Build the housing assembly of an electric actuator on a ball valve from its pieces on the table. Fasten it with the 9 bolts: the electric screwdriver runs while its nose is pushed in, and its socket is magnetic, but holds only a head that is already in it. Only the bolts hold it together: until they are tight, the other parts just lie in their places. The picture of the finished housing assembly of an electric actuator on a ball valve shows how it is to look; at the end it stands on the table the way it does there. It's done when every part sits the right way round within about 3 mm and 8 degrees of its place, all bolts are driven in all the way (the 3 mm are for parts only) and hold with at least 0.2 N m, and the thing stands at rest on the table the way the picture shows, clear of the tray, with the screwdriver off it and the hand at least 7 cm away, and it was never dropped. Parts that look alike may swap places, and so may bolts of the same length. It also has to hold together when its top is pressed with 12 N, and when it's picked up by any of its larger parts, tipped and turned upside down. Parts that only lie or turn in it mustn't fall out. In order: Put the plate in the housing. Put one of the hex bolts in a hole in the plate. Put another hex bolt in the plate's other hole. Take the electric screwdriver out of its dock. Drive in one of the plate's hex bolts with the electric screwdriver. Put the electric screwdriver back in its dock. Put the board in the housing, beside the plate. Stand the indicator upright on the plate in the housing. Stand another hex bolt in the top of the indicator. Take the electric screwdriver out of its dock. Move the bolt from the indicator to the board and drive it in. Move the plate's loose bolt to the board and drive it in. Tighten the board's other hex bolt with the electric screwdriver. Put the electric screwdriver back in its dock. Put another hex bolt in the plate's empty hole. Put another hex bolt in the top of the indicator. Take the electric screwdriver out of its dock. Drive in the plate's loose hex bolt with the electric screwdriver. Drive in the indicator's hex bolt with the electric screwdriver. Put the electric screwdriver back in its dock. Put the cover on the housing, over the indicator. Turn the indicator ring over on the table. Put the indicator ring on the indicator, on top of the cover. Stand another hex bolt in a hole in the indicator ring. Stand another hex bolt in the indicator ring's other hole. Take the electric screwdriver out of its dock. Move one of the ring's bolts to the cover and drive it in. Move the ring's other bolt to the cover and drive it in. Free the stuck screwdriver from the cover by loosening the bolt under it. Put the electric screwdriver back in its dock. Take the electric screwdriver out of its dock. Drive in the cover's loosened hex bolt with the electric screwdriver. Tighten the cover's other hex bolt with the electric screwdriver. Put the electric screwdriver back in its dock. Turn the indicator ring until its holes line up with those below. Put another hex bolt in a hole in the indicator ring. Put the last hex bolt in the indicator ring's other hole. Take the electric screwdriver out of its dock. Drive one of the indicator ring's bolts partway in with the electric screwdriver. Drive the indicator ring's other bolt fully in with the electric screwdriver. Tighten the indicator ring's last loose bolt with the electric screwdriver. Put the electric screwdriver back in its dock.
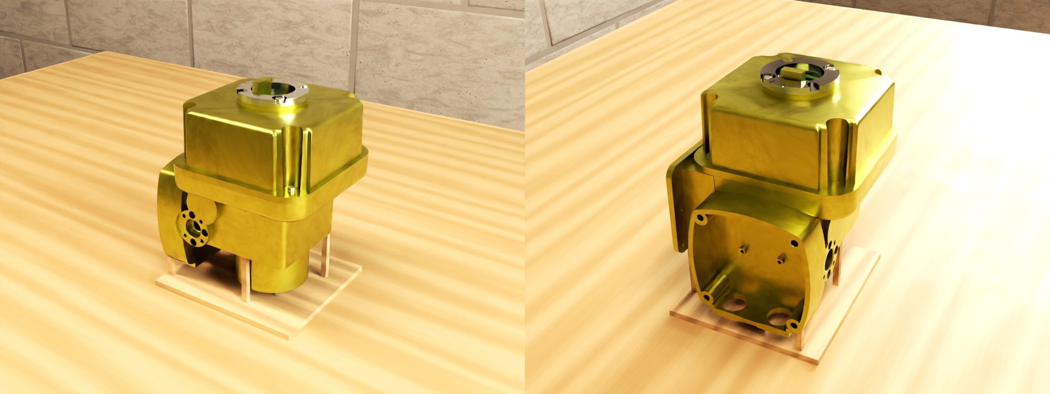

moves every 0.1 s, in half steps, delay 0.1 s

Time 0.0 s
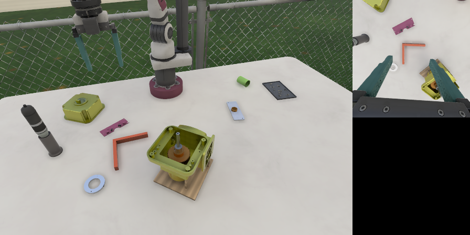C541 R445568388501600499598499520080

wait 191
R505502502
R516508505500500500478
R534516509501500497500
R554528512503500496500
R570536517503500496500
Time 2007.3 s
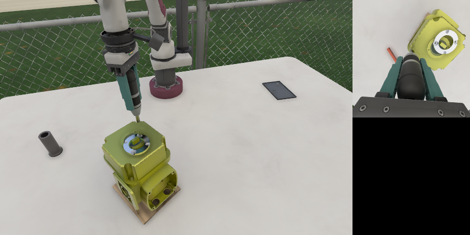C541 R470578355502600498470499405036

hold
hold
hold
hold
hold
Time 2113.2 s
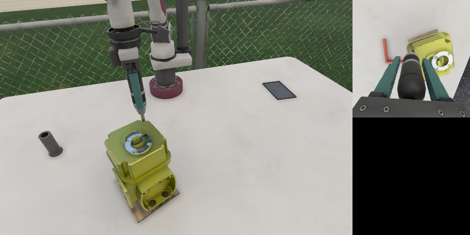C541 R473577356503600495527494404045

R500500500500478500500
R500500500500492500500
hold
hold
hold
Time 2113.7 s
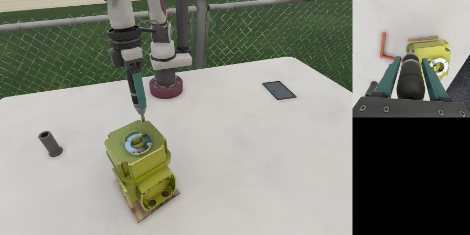C541 R473577356503600494541494409045

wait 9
R500502500501500502460
R500502500501500502460
R500500500500500500460
R498500501500500500461
R500500500
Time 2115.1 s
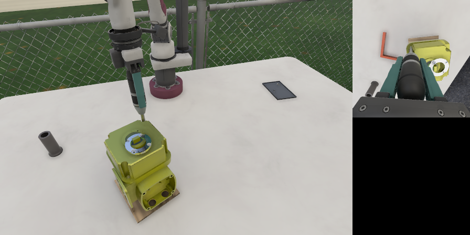C541 R473577356502600495541494409036

hold
hold
hold
hold
hold
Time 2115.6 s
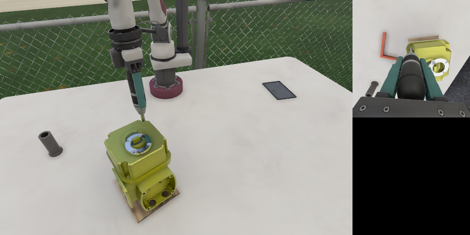C541 R473577356502600495541494409036

hold
hold
hold
hold
hold
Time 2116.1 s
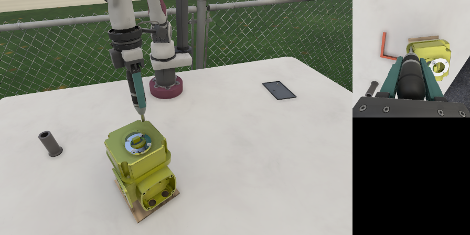C541 R473577356502600495541494409036

hold
hold
hold
hold
hold
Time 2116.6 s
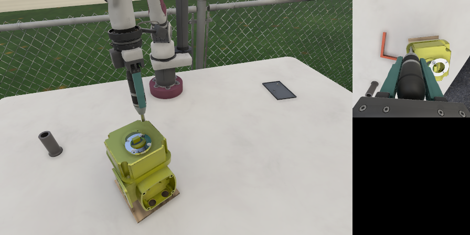C541 R473577356502600495541495409036

hold
hold
hold
hold
hold
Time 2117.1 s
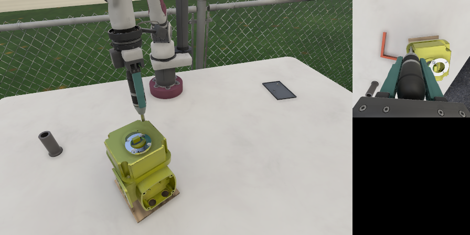C541 R473577356502600495541494409036

hold
hold
hold
hold
hold
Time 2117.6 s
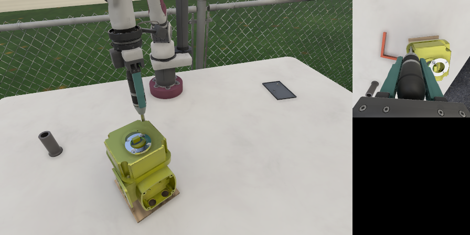C541 R473577356502600495541495409036

hold
hold
hold
hold
R500504500
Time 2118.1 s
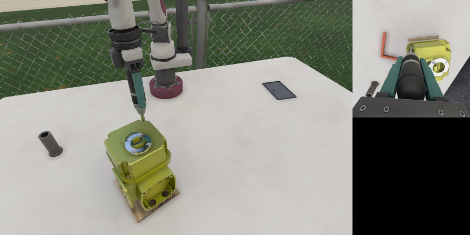C541 R473577356502600495541495409036

R500506500503500501500
R502506499
R502506499504500503500
R500508500505500502500
R500508500505502502500
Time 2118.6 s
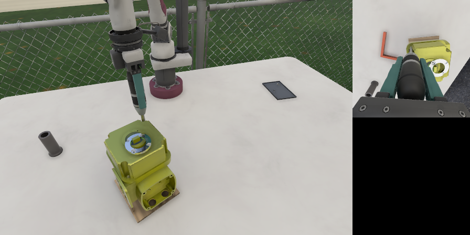C541 R473578356502600496542495409036

hold
hold
hold
hold
hold
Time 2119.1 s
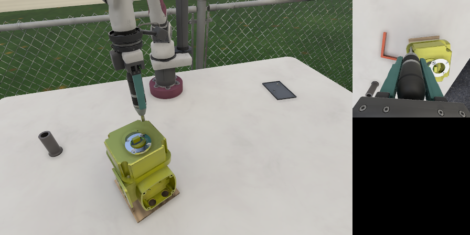C541 R473578356502600496541496409036

hold
hold
hold
hold
hold
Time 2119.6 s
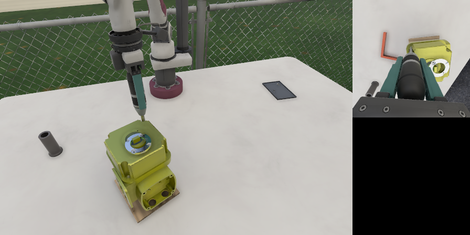C541 R473578356502600496541496409036

hold
hold
hold
hold
hold
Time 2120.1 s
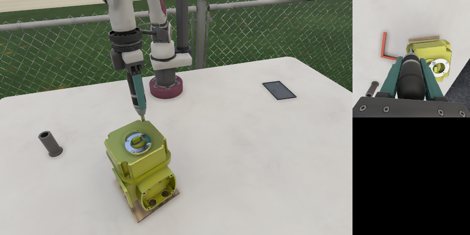C541 R473578356502600496541496409036

hold
hold
hold
hold
hold
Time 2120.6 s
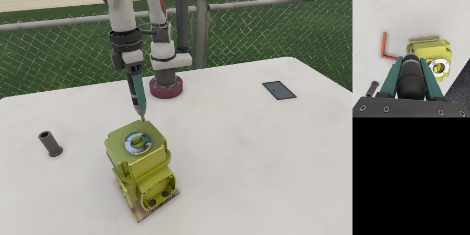C541 R473578356502600496541496409036

hold
hold
hold
hold
hold
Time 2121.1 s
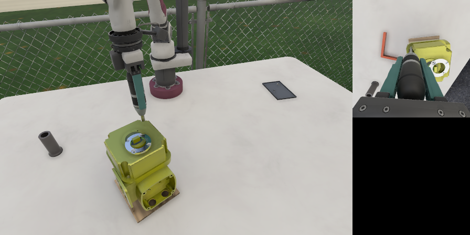C541 R473578356502600496541496409036

hold
hold
hold
R501508502506500503500
R501510502
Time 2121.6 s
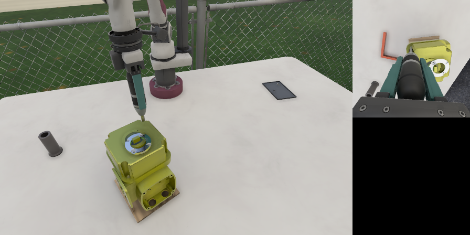C541 R473578356502600496541496409036

R501510502507500505500
R500512500509500504500
R500514500
R501514502509500504500
hold
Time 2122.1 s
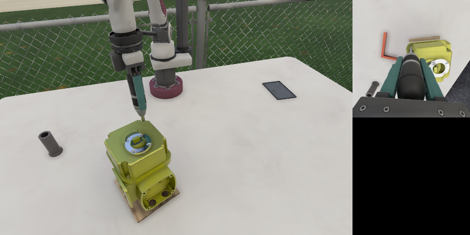C541 R473578355502600498541497409036

hold
R499514503507500505500
hold
hold
hold
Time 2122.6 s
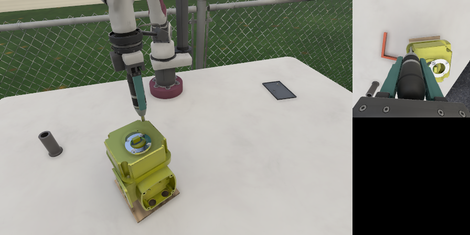C541 R473578355501600498541497409036

hold
hold
hold
hold
hold
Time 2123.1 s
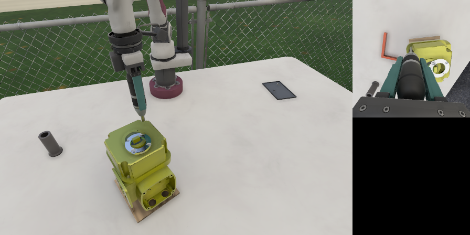C541 R473578355502600498541497409036

hold
hold
hold
hold
hold
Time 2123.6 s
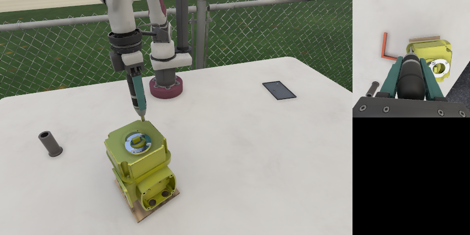C541 R473578355502600498541497409036

hold
hold
hold
hold
hold
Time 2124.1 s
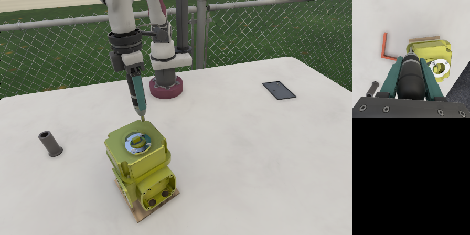C541 R473578355502600498541497409036

hold
hold
hold
hold
hold
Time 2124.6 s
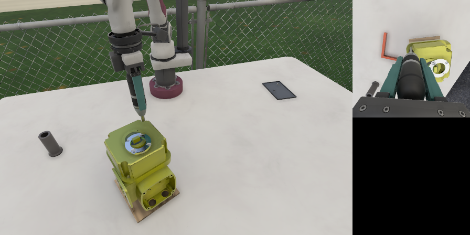C541 R473578355502600498541497409036

hold
hold
R501516502510500506500
R502516499511500508500
R502516499512500509500
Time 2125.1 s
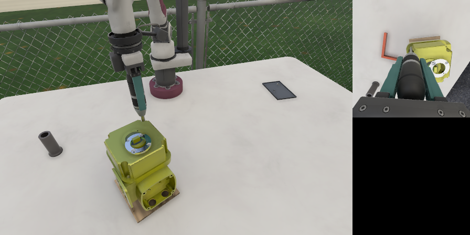C541 R473578355501600499541499409036

R503518501514500509500
R501518502
hold
hold
hold
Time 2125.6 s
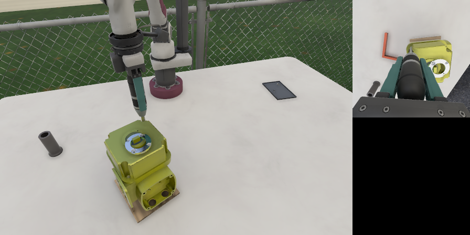C541 R474578355501600500541500409036

hold
hold
hold
hold
hold
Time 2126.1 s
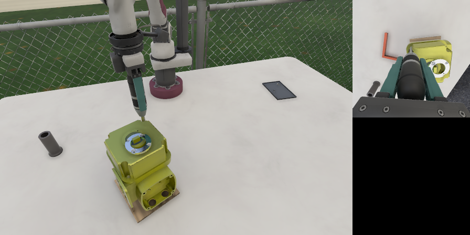C541 R474578355501600500541500409036

hold
hold
hold
hold
hold
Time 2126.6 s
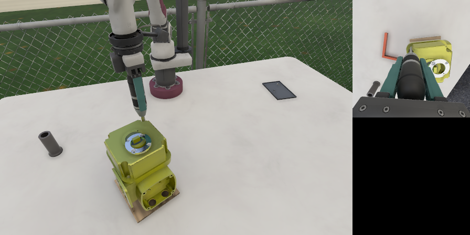C541 R474578355501600500541500409036

hold
hold
hold
hold
hold
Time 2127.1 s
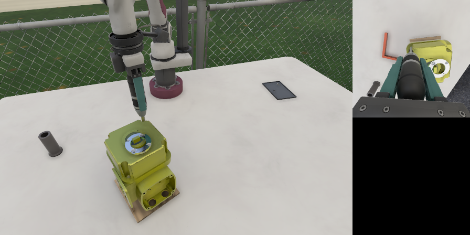C541 R474578355501600500541500409036

hold
hold
hold
hold
hold
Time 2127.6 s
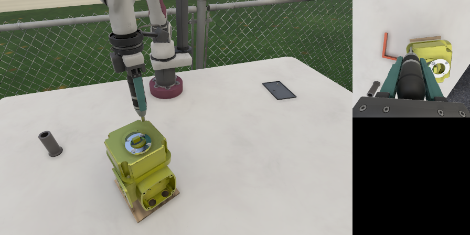C541 R474578355501600500541500409036

hold
hold
hold
hold
R501518502514500509500
